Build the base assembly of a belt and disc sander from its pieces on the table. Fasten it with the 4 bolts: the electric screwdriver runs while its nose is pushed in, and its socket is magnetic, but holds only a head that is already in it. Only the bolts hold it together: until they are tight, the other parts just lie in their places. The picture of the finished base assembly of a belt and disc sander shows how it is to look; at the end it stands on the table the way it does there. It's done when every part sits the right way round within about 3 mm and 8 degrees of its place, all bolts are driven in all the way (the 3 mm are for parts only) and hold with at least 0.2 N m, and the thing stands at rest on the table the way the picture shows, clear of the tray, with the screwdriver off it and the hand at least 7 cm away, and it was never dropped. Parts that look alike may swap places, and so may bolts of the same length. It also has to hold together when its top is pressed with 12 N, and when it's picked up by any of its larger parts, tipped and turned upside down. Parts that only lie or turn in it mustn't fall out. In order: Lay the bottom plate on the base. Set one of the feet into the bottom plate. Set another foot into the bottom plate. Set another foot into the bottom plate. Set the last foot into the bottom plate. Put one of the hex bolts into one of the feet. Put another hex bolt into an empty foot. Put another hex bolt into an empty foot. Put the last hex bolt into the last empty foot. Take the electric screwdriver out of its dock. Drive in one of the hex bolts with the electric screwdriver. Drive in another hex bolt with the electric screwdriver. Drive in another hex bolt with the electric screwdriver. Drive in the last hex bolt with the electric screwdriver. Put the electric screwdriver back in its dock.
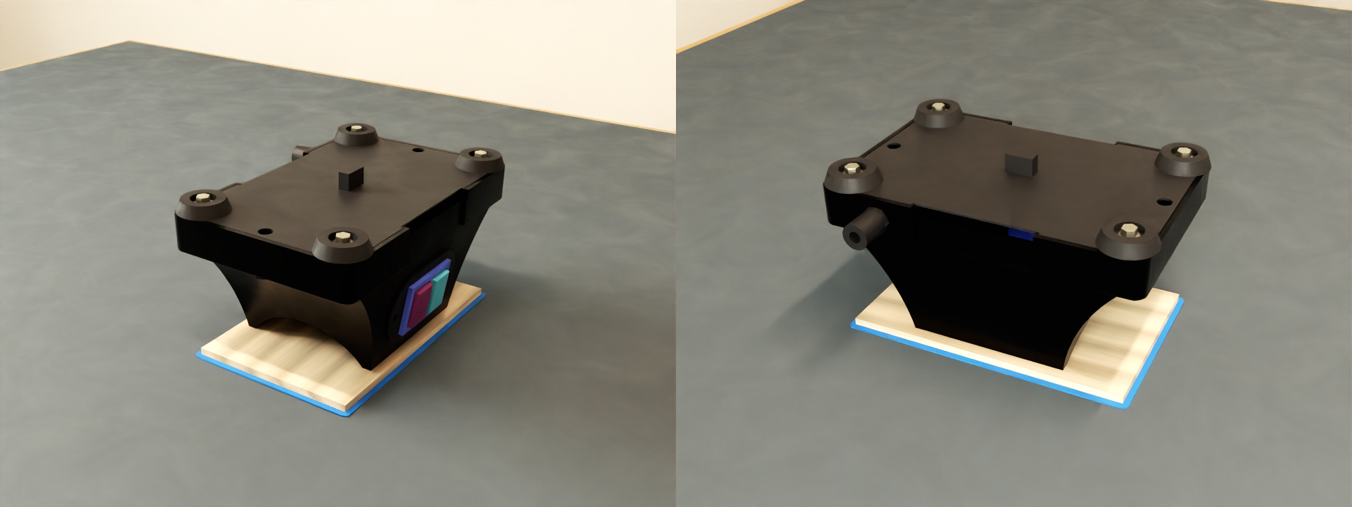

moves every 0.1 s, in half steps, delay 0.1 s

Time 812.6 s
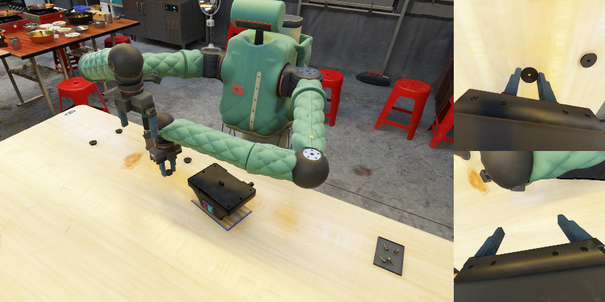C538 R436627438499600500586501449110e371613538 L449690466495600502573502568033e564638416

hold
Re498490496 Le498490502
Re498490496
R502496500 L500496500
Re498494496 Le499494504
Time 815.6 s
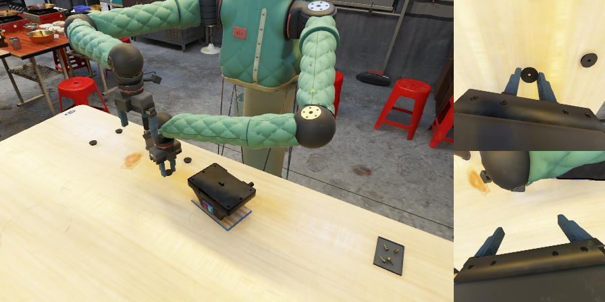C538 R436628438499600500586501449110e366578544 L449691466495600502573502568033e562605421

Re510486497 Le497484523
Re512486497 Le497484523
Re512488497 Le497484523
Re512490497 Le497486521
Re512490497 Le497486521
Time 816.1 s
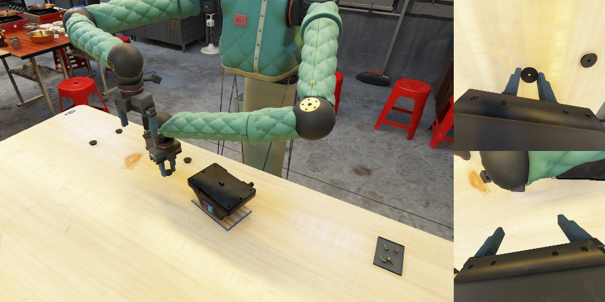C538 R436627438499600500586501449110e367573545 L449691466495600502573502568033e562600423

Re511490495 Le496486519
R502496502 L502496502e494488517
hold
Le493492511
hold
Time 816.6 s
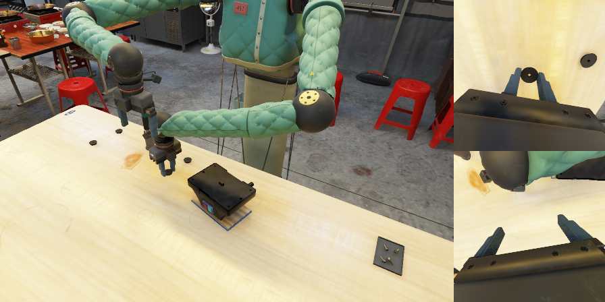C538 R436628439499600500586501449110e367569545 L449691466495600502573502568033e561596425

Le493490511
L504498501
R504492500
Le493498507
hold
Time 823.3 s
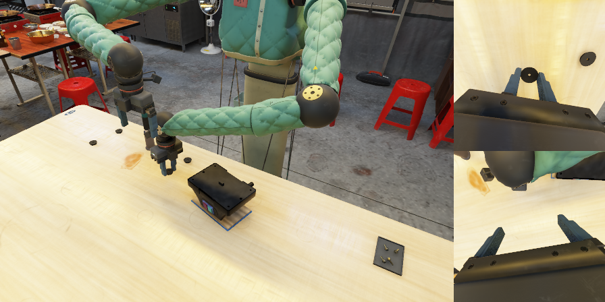C538 R436627438499600500586501449110e368565545 L450689465491600504573504568033e564593426

L539454487523494537500
L546442482528494543500
R508496503498500496497 L552434479530492547500
R519494504495500491500 L552432481530492547500
R537490507490500481489 L554432483532494546500
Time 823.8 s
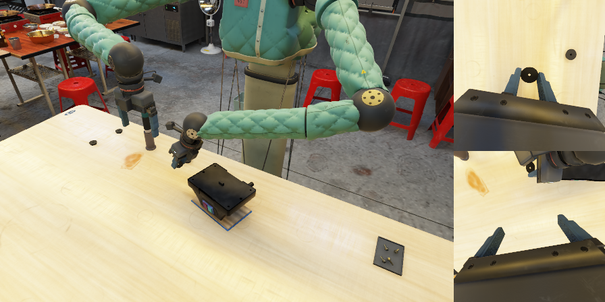C538 R437627438501600498586499449107e368565546 L461674461455586524566513574033e599594424

R558484511482500470500 L552430481534494548500
R576480515475500459489 L550430480534494546500
R589478515472500451500 L549432476534496544500
R595476514469500447488 L549432476532496544500
R592478513469500447500 L550434478532496544500
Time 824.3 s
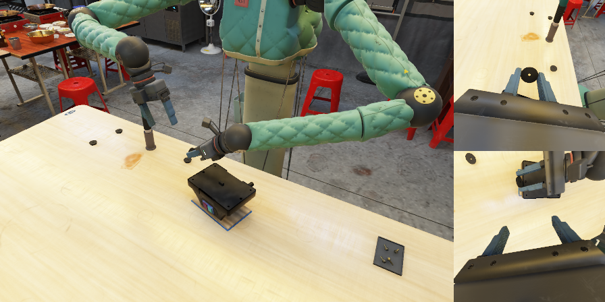C538 R457622441534592479579460454078e365576556 L475656455424550543556515582033e635596434

R590482513471500449489 L550436478532496542500e562552563
R589486515471500449500 L550436478532498542500e549546556
R585490516471500449492 L548434478532498542500
R579498516472500451500 L554432477534500544500
R570500515474502457497 L557430475536500546500
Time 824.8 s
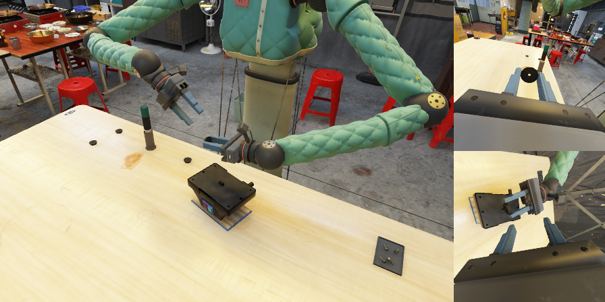C538 R482618444570558458549418470057e369597569 L489639448413504548549510587033e655608451

R552500512480502468500 L554434477534500542500
R535502508487500477500 L548440482529500537500
R517500504492500487500 L534454486520500528500
L523472491513502521500e492522513
L510484499507502511500
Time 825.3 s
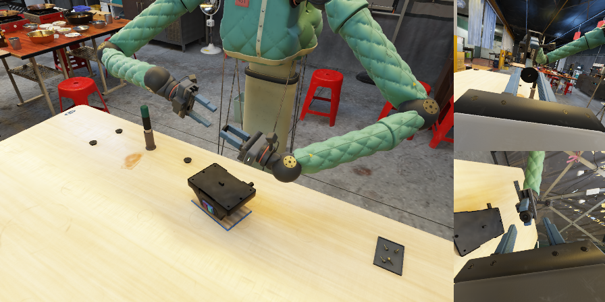C538 R493618445580535452530406482054e376614576 L502624442417466545547504588033e661619465

L502492502
R500498504
hold
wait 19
R500498502500500500503
R508500499
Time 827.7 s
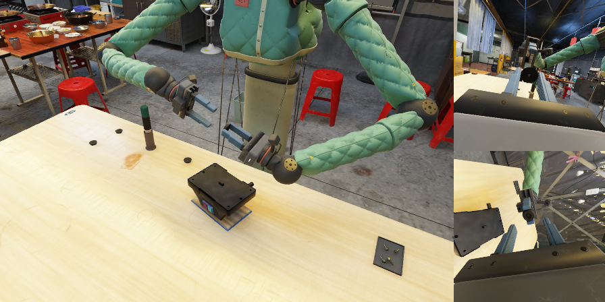C538 R493619445580535452530406482054e376614576 L503623442419462545547503588033e661620466

R517504494498500498493
R531512486495500495500e523522477
R540518479495500493489
R540516479497500494500
R534512484498500496500
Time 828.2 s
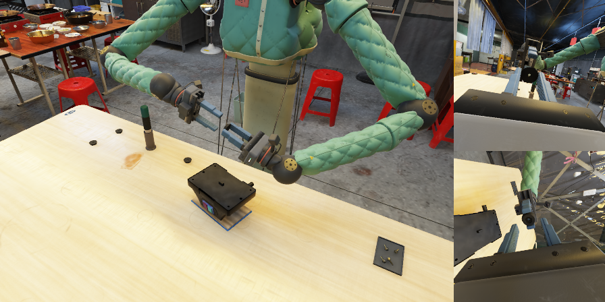C538 R499622442581531451527405484046e380618572 L503623442419462545547503588033e661620466

R521506489
R512502497
R504498501
hold
hold
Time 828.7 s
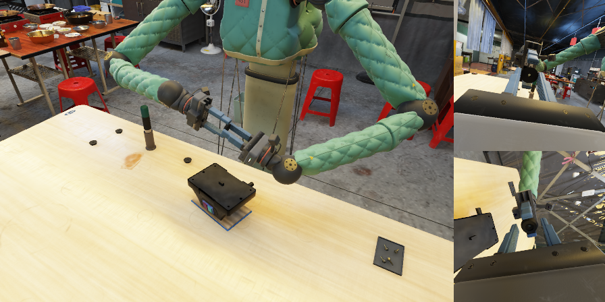C538 R504624438582529451525404485046e384621568 L503623442419462545547503588033e661620466

R500496502500500498481
hold
hold
hold
hold
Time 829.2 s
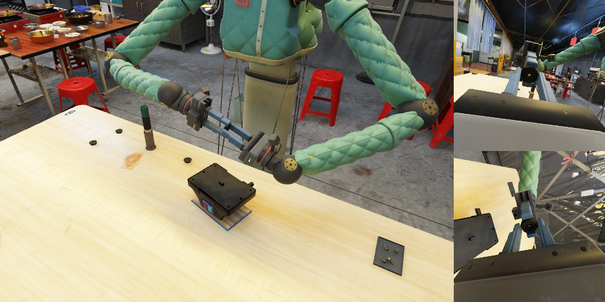C538 R504624438582529451524404485033e384622568 L503623442419462545547503588033e661620466

hold
hold
hold
hold
hold
hold
hold
hold
hold
L500498504500500500514
L500498504500500500513
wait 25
R499498504 L500498502
R497496504 L504498500
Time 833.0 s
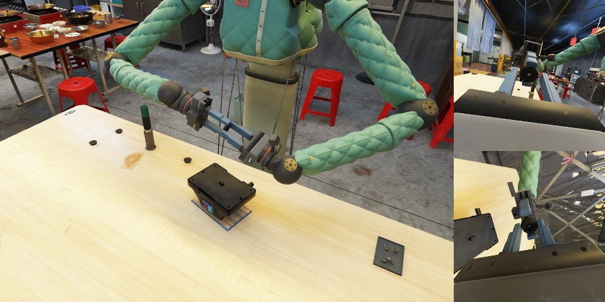C538 R504624438582529451524404485033e384621568 L503623442419462545547503588046e661620466

R493494507 L508498497
R487494510 L513500494
R484496514500500502500 L517502492
R480500517503500506500 L521504489500500498500
R480510519508500513500 L527508487497500492500
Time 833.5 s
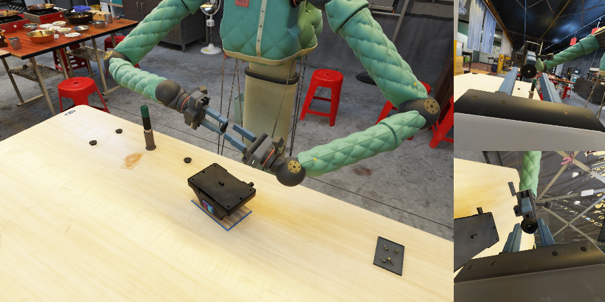C538 R502623440582529451525404485033e383621570 L506624440419462545547503588046e662619466

R484524518513500523500 L532514484492500487500
R486540518518500534500 L540520481489502475500
R488556518526500543500 L551528473485502462500
R490564517528500549500 L559532468480500454500
R490568519531500553500 L566536464475500447500
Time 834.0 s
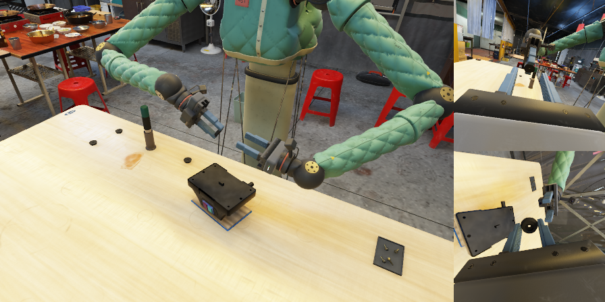C538 R498633444571555457547417472033e377610566 L516629434414482547548501588046e671606463

R489566522531500553500 L566538464475500443500
R487562522531500551500 L564536464475498445500
R487562522531500551500 L566536464475498443500
R487564522531500553500 L572538463474498441500
R488558520528500549500 L576538462475496443500
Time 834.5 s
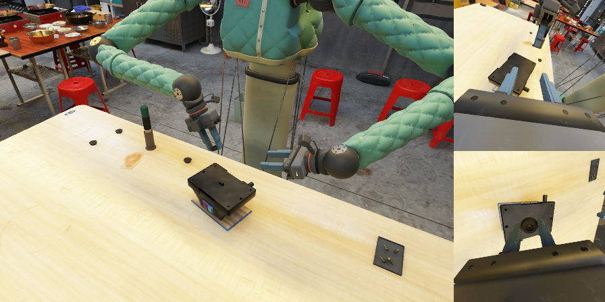C538 R494653449535591478578458453033e380600547 L534640423418537544546496589046e682580458

R492548515526500543500 L576534464473496443500
R494536513520500534500 L574532465473496443500
R496522513513498523500 L576532462473494443500
R497510508506500513500 L574530463473494445500
R499502506503500506500 L576528460471494445500e486494484
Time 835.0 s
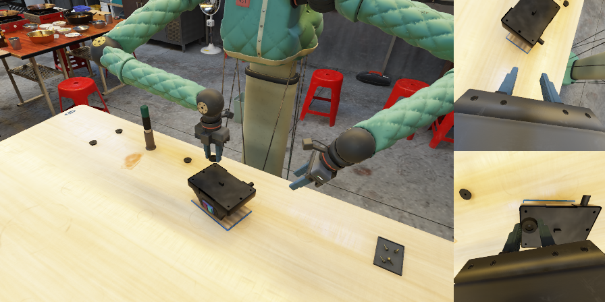C538 R491665453501600498586499449033e390595530 L556651412449582526539495592046e685567457

L574528463471494447500
L564522466476494453500
L549516476481496464500
L532508484487498475500
L517504494492498485500
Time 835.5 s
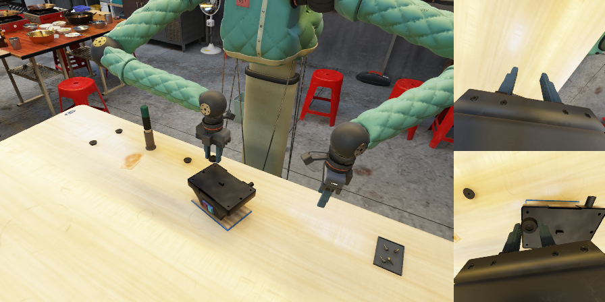C538 R491666453498600500586502449033e391595529 L574658401489599503533501594046e684565455

L506500501
hold
hold
hold
hold
hold
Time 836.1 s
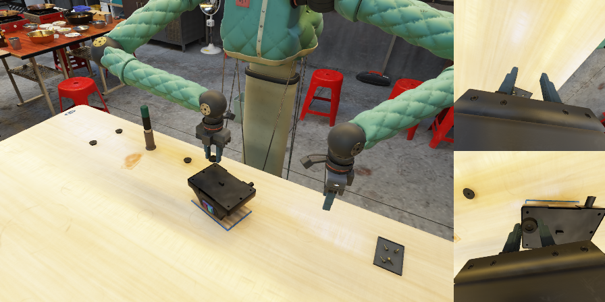C538 R491666453498600500586501449033e391595529 L576659400495600499532502595046e683566455

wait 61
R500504504
R503512508
R504522514500500498500
R504532518
R504534516500500498500
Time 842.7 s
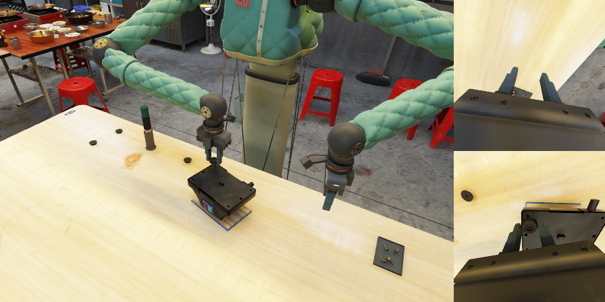C538 R492670455499600500586501449033e391597530 L576659400495600499532502595046e683566455

R501526510
R501516506
R500506504
R500502502
hold
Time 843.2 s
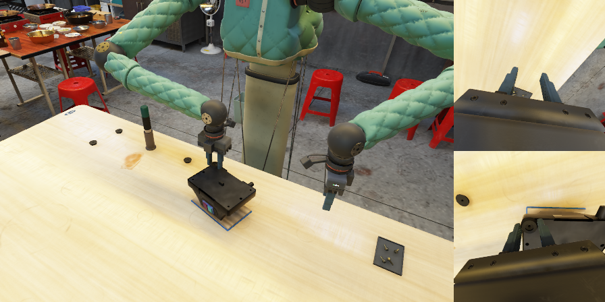C538 R492676456499600500586500449033e392600531 L576659400495600499532502595046e683566455

hold
hold
hold
hold
hold
hold
R500498504500500500515
R500498504500500500511
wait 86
R498496502
R498492502
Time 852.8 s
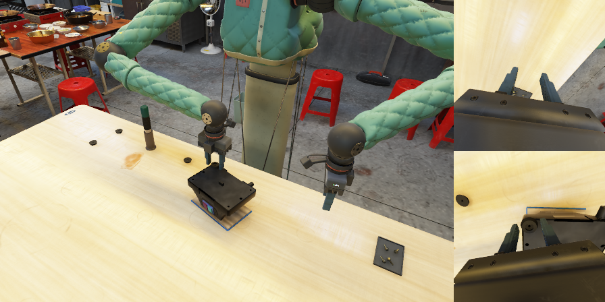C538 R493676456499600500586501449044e392600531 L576659400495600499532502595046e683566455

R500488502
R500484502
R499480504
R497474506500498500500
R490476515500490500500
